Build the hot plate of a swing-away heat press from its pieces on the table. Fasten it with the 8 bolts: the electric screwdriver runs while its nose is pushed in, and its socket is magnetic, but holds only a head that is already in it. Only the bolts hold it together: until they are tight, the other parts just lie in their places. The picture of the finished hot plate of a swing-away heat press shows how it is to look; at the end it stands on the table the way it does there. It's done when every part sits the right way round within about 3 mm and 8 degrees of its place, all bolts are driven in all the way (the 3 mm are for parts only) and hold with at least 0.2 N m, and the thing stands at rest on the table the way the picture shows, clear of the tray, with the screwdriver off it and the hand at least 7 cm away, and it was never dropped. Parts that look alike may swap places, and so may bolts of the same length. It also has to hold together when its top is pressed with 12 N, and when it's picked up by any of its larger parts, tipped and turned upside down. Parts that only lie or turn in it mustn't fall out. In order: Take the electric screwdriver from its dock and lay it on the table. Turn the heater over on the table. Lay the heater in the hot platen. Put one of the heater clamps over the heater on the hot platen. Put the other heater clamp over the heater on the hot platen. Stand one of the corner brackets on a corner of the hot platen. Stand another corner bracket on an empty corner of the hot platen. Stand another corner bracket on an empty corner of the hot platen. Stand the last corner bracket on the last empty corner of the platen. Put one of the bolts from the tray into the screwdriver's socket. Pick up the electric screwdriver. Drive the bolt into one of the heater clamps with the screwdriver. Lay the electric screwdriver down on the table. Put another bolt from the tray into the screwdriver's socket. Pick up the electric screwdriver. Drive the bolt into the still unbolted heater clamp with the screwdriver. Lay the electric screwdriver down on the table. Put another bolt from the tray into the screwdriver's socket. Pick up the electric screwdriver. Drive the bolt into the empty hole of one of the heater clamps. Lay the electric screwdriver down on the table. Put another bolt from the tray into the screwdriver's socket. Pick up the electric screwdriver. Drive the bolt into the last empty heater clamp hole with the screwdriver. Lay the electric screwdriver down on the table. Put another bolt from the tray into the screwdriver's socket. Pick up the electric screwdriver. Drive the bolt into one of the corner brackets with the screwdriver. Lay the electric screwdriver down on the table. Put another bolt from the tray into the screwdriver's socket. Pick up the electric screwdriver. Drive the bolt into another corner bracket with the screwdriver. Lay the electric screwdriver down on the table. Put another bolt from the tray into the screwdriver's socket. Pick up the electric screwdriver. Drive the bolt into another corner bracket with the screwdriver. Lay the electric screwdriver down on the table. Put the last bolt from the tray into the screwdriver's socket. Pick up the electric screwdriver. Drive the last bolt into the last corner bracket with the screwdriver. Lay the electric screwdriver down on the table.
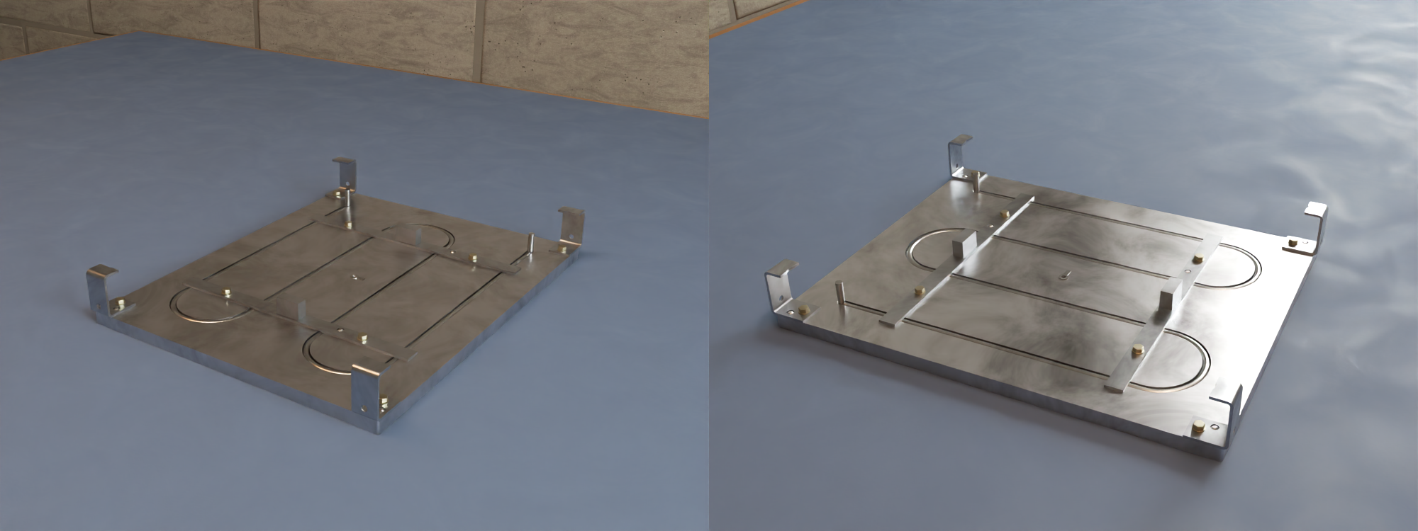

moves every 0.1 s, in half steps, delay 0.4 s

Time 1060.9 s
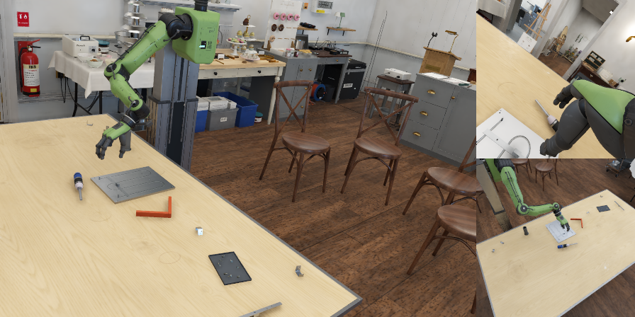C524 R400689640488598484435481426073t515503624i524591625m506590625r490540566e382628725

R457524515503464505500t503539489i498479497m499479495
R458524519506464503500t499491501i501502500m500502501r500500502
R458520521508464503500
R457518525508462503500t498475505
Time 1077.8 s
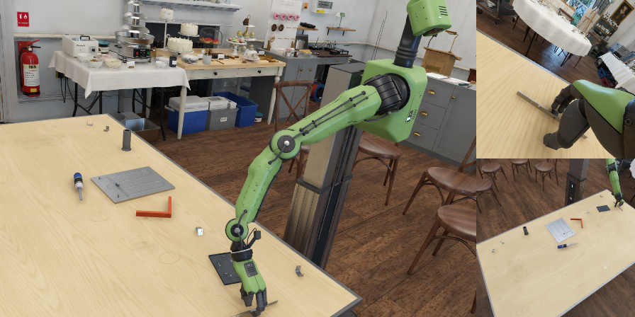C524 R543720489501600500554500416050t515514624i524579625m506579625r490540566e553615542

R500486500502498498500
R500474500507496497500
R500464498509496493500
R500460498511494494500
R500464500511494494500
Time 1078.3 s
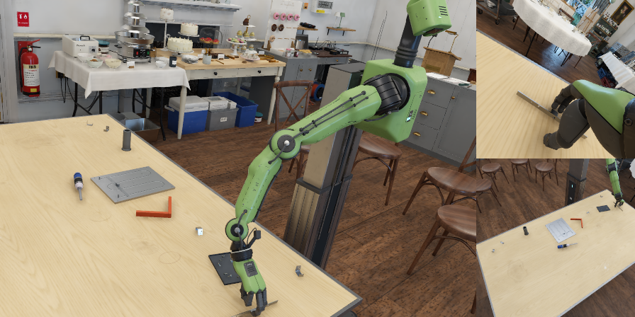C524 R543720489501600501554500416050t515514624i524579625m506579625r490541566e553615542

R500474500507496495500
R502486500
hold
hold
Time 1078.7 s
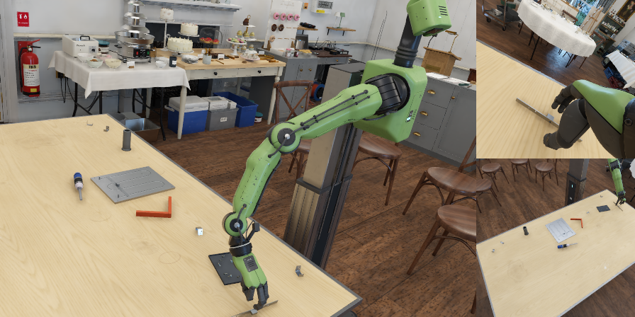C524 R543713489504600508557504418050t515514624i524579625m506579625r490541566e551609539

hold
hold
hold
hold
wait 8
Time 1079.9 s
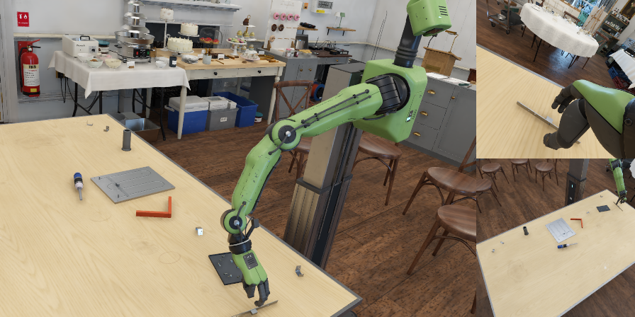C524 R543710489506599510558504419050t515514624i524579625m506579625r490541566e550606538

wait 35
R500488502502498498500
R500468502509494493500
R503460480509498495500
R509468445504506503500
R515480427499512508500
R513490433497514508500
R508494455497510506500
hold
